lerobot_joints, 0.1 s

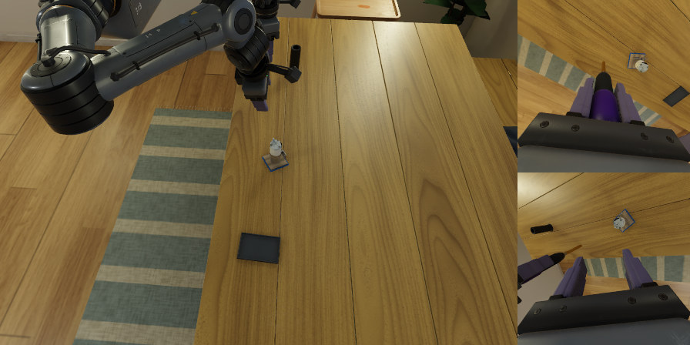R joints 110 65 -101 121 -68 18 -31, 440 -226 329, 10 40 -91, 4 -92 -40, 60. L joints 117 3 -107 100 -70 23 33, 416 -40 311, 0 0 -100, 45 -89 0, 35. Torso joints 762. Base. Camera 533 -878 918, -9 57 -81, 99 16 0
{"right_j1.pos": 109.7, "right_j2.pos": 65.3, "right_j3.pos": -101.3, "right_j4.pos": 120.7, "right_j5.pos": -67.6, "right_j6.pos": 18.2, "right_j7.pos": -30.8, "right_grip.pos": 64, "left_j1.pos": 116.5, "left_j2.pos": 3.3, "left_j3.pos": -107.2, "left_j4.pos": 99.7, "left_j5.pos": -69.9, "left_j6.pos": 23.2, "left_j7.pos": 33.3, "left_grip.pos": 37, "t1.pos": 761.6, "forward.pos": 0.0, "left.pos": 0.0, "turn_left.pos": 0.0}

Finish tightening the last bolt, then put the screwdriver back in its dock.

{"right_j1.pos": 109.8, "right_j2.pos": 65.2, "right_j3.pos": -101.3, "right_j4.pos": 120.6, "right_j5.pos": -67.7, "right_j6.pos": 18.3, "right_j7.pos": -30.8, "right_grip.pos": 64, "left_j1.pos": 117.4, "left_j2.pos": 10.4, "left_j3.pos": -109.8, "left_j4.pos": 104.0, "left_j5.pos": -69.1, "left_j6.pos": 22.4, "left_j7.pos": 22.8, "left_grip.pos": 27, "t1.pos": 761.7, "forward.pos": 0.3, "left.pos": -0.1, "turn_left.pos": 0.0}
